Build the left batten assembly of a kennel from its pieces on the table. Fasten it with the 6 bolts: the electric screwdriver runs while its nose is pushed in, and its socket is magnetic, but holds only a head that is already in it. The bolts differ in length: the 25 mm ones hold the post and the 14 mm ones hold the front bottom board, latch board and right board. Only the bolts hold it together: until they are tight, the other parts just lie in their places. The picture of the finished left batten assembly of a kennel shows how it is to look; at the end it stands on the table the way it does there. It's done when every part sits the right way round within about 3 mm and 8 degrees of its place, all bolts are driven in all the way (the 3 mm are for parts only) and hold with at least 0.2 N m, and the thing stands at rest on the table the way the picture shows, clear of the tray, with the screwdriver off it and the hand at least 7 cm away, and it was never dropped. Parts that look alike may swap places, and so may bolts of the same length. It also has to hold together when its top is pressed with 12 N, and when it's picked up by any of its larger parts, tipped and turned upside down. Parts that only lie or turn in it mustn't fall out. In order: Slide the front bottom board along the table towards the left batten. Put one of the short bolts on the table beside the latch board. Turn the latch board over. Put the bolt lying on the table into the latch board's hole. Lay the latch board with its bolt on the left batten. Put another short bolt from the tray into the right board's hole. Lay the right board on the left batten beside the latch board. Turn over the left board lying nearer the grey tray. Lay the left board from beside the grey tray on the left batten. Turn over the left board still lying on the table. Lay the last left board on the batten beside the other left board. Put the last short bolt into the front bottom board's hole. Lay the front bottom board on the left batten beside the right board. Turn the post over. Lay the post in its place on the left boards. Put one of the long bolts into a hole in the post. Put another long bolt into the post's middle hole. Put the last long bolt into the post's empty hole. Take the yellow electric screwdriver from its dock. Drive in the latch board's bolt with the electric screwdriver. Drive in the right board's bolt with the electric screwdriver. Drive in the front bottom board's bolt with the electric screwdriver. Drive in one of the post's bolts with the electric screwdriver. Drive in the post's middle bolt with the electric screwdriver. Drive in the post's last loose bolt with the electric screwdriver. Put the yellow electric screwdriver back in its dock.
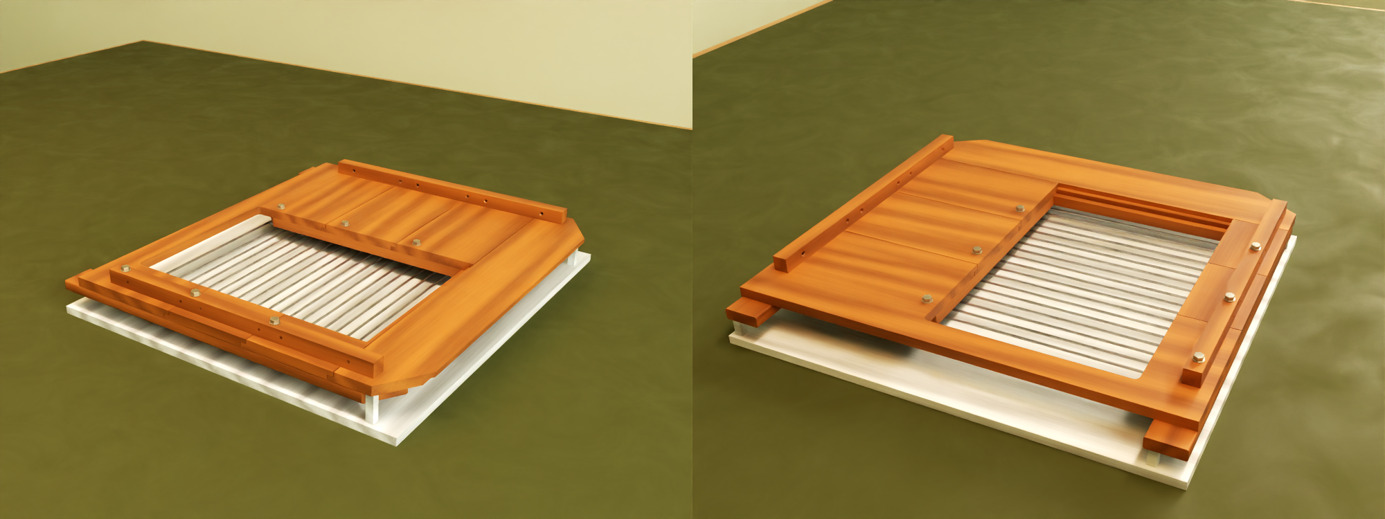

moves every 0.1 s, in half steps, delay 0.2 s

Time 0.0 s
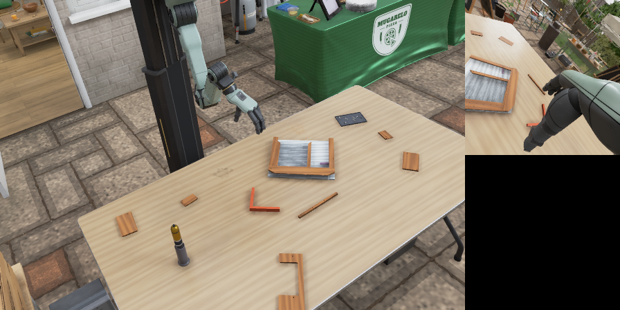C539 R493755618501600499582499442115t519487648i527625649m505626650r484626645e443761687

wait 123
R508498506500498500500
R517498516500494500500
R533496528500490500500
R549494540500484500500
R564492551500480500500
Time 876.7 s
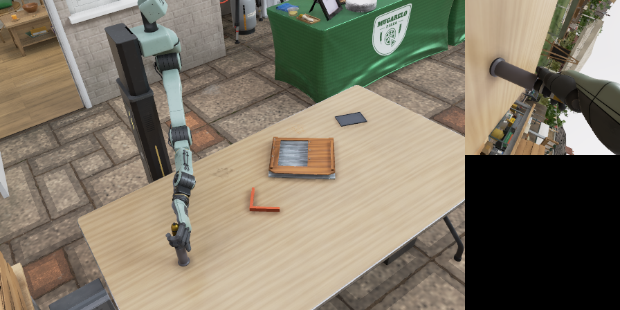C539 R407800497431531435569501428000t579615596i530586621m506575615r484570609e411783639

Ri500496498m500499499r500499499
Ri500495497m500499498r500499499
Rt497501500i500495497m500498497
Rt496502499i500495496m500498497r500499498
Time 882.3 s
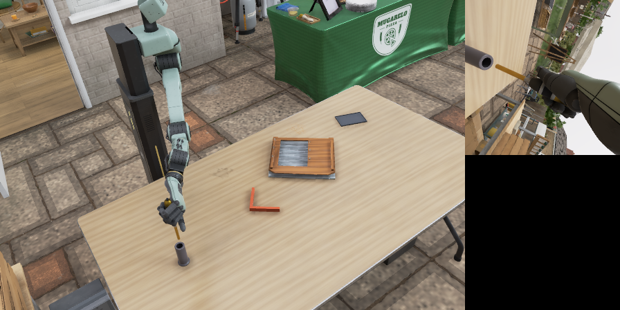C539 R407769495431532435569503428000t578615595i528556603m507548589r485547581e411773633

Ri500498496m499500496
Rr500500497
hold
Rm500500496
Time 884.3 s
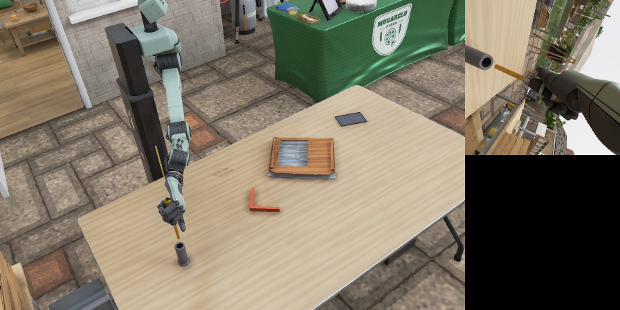C539 R407769495431532435569503428000t578615595i528551599m507544584r485543577e411773633

Rm500501496
Ri500499496r499501497
R505498505
R516496514m499501496
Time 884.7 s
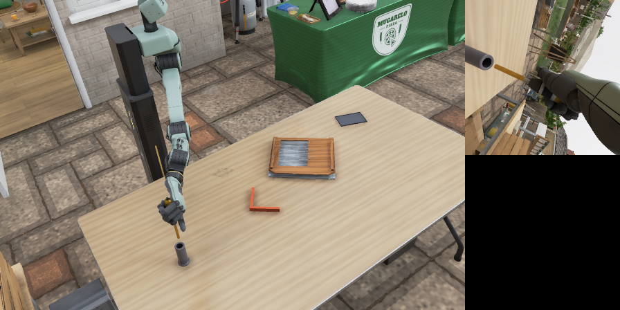C539 R407769495431532435569503428000t578615595i528550598m507543584r485543576e411773633

R533496530i500499496r500501497
R553496548
R567498560m500501496r500501497
R573496567i500499496m500501496
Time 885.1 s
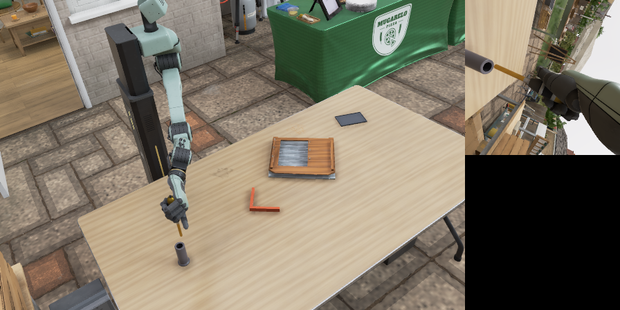C539 R411769498431532435570503428000t578615595i528549598m507543583r485542575e413776634

R575496568m500501496r500501497
R579496567m500501496
R578496565501502498500i500499496m500501496r499501497
R578498565r499501497
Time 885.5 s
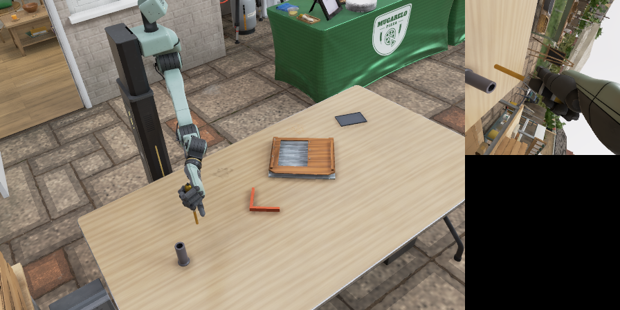C539 R426769512432532434570503429000t578615595i528548597m507542582r485542574e421785642

R577500568m500501496
R579500567i500499496r500501497
R579502569m499501496
R578504570r500501497
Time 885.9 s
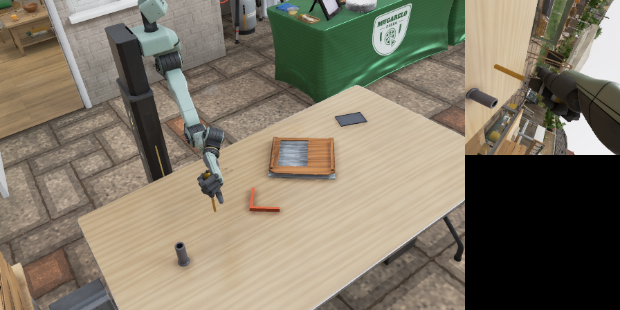C539 R441768525432533435570503428000t578615595i528547596m507542581r485541573e430791650

R577506568i500499496m499501496
R579506567m500501496r499502497
R579506567m500501496
R579508567i500499496m500501496r499502497
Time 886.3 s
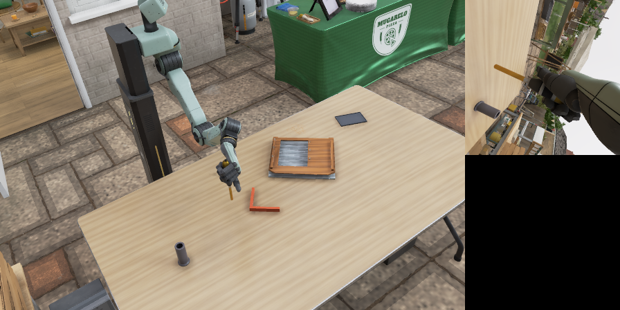C539 R460769542432533435570503428000t578615595i528546595m507541579r485540572e438794659

R579508567m500501496
R577508568m500501496
R575508566i500499496m500501496r500502497
R575506566
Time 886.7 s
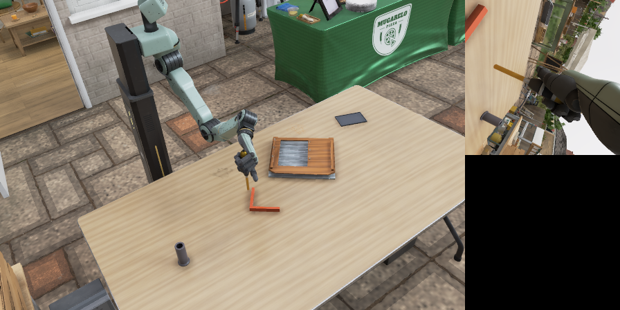C539 R478771557432533435570503428000t578615595i528545594m507540578r485540572e447796667

R576506566m500501496
R576508566i500499496r499502497
R576510566503500497500m500501496
R576510566r499502497
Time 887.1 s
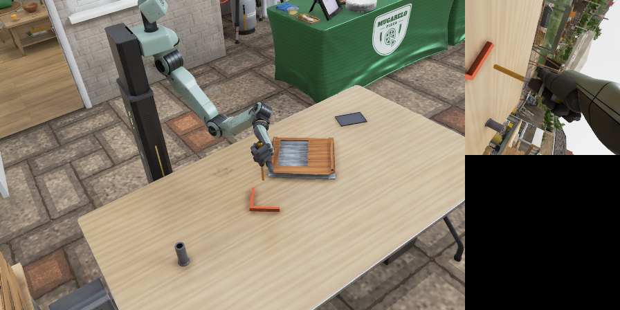C539 R494773572432533435570503428000t578615595i528544593m507540577r485540571e455796675

R575512566i500499496m499501496
R575516566r500502497
R576518566m500501496
R576518566i500499496r499502497
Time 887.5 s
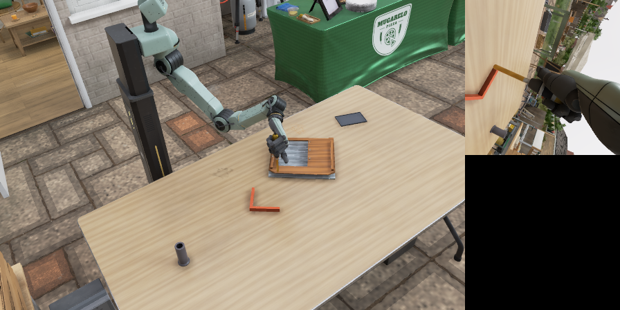C539 R511776587432534435570503428000t578615595i528543592m507539576r485539570e463793683

R576516566m500501496
R576516566r499502497
R575516566i500500496m500501496
R574518565
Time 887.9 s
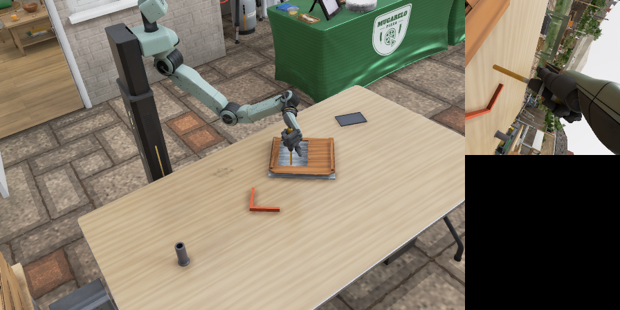C539 R528780602432534435569503428000t578615595i528542591m507539575r485539570e471788690

R568518558r500502497
R555518549i500500496m500501496
R539518535
R522512519r499502497
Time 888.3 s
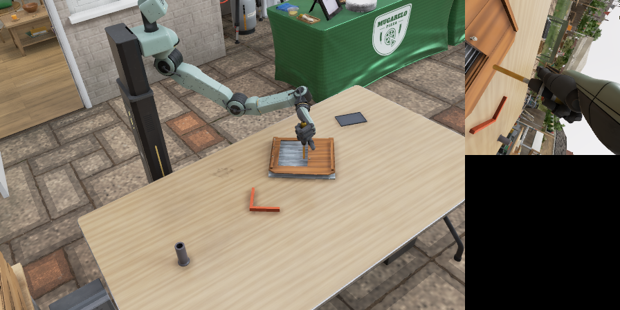C539 R543784615432534435569503428000t578615595i528542590m507539574r485539569e481779697

R508508508i500500496
R502502501m499501496r499502497
hold
Ri500500496r499502497
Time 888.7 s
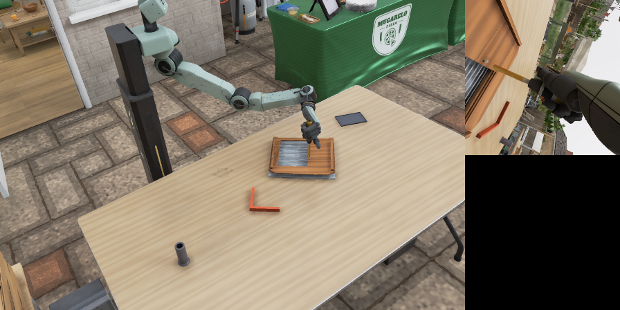C539 R550788621432534435569503428000t578615595i528542590m507538573r485539568e484775700

hold
hold
Ri500500496r499502497
hold
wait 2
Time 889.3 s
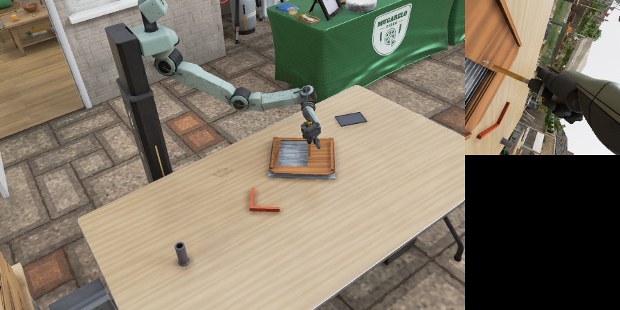C539 R550788621432534435570503428000t578615595i528541589m507538573r485538568e484775699

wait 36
R501500502
R501502504
R503504503
R504508505501500502500
R504508505
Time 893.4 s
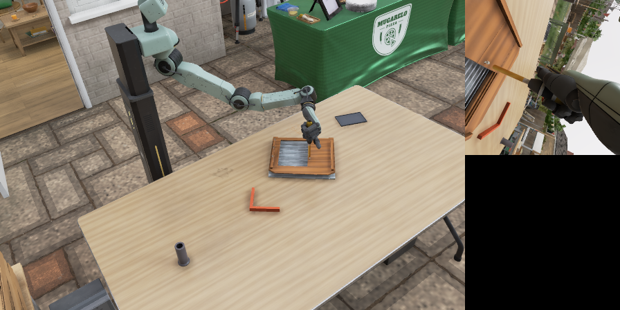C539 R550789622432534435570503428000t578615595i528541589m507538573r485538568e484775700

R503506503
R502502501
R501500502502500499500
hold
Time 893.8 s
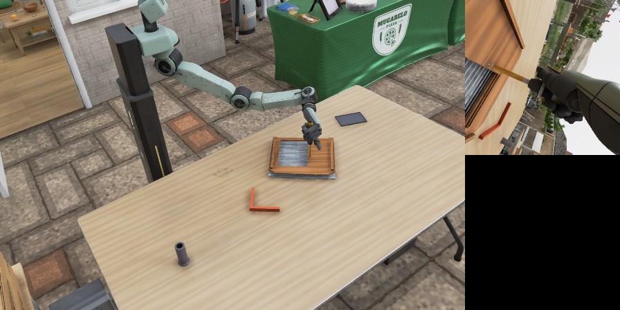C539 R551791622431533435570504428000t578615595i528541589m507538573r485538568e485774700

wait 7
R498498501500500500500
hold
hold
hold
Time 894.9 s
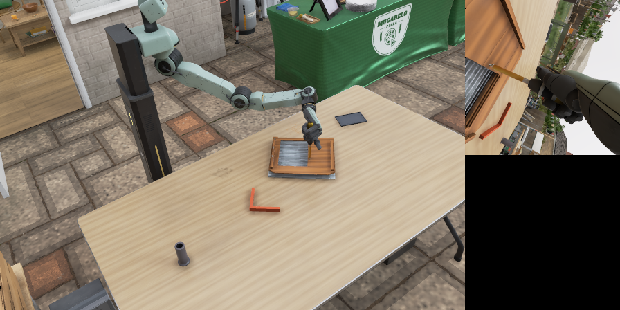C539 R551791622431533435570505428000t578615595i528541589m507538573r485538568e485774700

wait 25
R501502502
R501506502
R500508500
R500506500
R500508500i500500496r500502497
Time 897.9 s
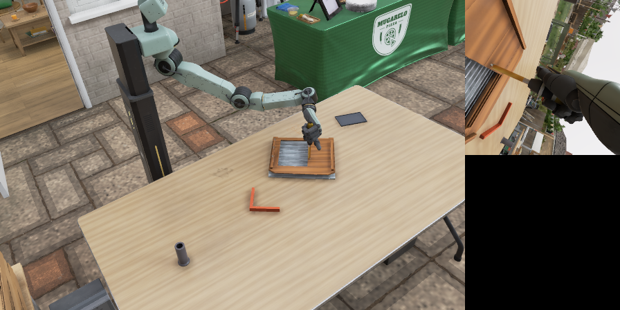C539 R551792623431533435569505428000t578615595i528541589m507538573r485538568e485774700

R499510498
R498510499
R498510499m500502497r499502497
R498512499
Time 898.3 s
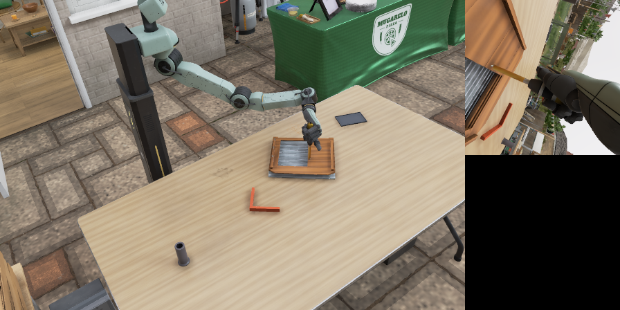C539 R551792622431534435570504428000t578615595i528541589m507538572r485538567e485774700

hold
R498508501
R498510501i501500496
R498512501
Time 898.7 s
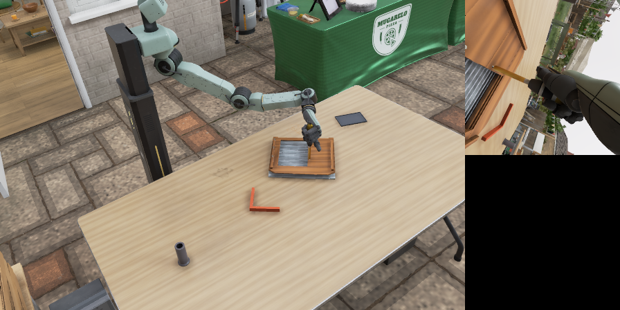C539 R551793622432534436570504428000t579615595i528540589m507538572r485538567e485774700

R498512499
R498512499i500500496
R498512501r500502497
R500514500
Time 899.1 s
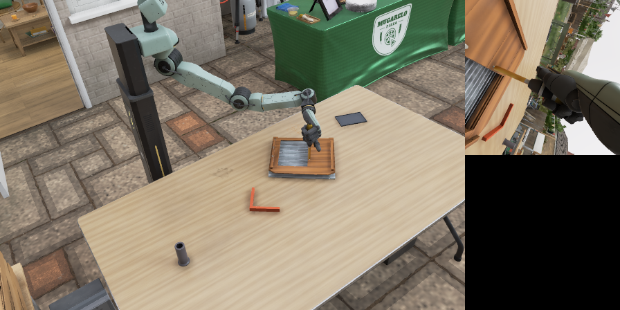C539 R551793622432534435570504428000t578615595i528540588m507538572r485538567e484775700

hold
Ri500500496r499502497
R498514501
hold
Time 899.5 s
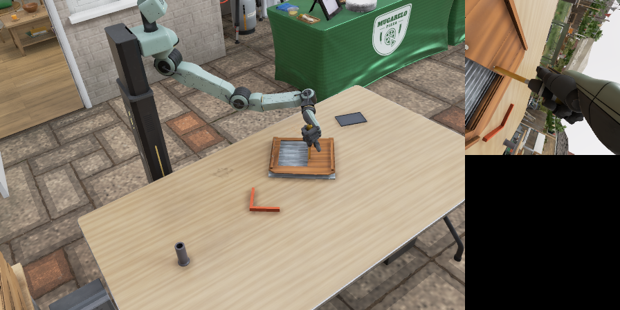C539 R551794622432535436570504428000t579615595i528540588m507538572r485538566e484775700

hold
R500514500
R500516500
Rr500502497
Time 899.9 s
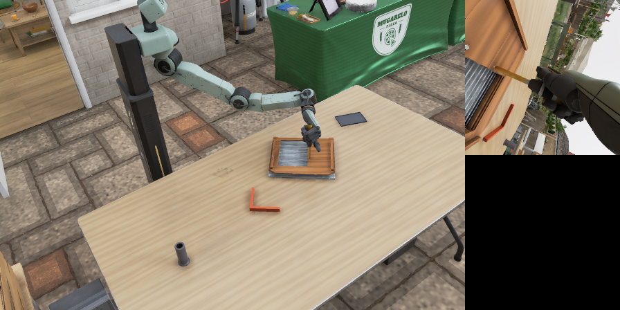C539 R551794622432535436570504428000t579615595i528540588m507538572r485538566e484775700

hold
hold
hold
hold
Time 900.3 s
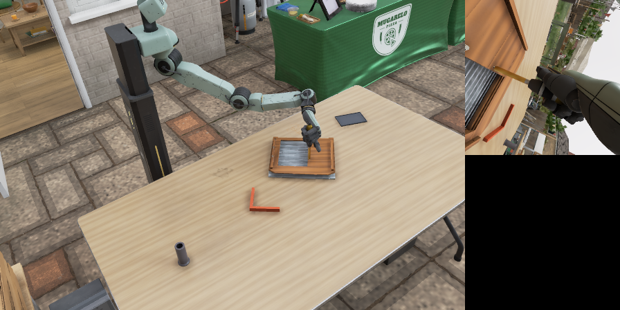C539 R551794622432535436570504428000t579615595i528540588m507538572r485538566e484775700

hold
hold
hold
hold
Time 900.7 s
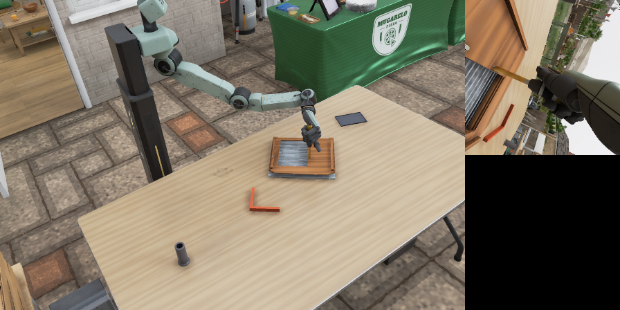C539 R551794622432535436570504428000t579615595i528540588m507538572r485538566e484775700

R498516501
hold
R500514500
R500514500
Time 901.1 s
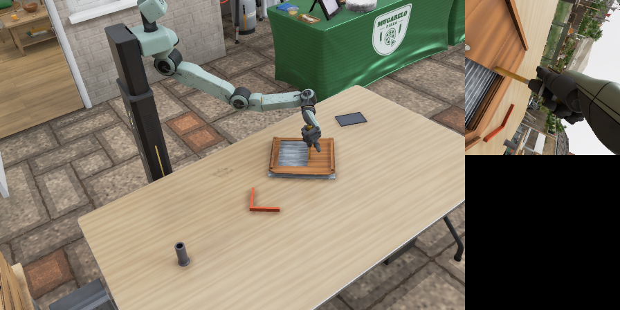C539 R551794622432535436570504428000t579615595i528540588m507538572r485538566e484775700

hold
hold
R498516501
hold
